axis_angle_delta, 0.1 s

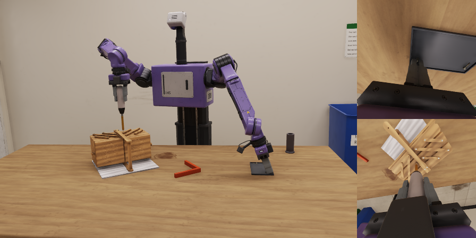R 495 -147 1083, 0 0 -100, 26 -97 0, 36. L 457 573 779, -7 34 -94, -98 -20 0, 4. Base. Camera 1859 765 1324, -89 -39 -21, -40 92 -4

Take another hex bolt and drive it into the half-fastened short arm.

right position: 0.0 0.0 0.1; gripper: 0.1
left position: 0.1 -0.6 -0.1; rotation: -0.98 -0.18 0.00 3.1; gripper: 0.7
base: 0.0 0.0 0.0
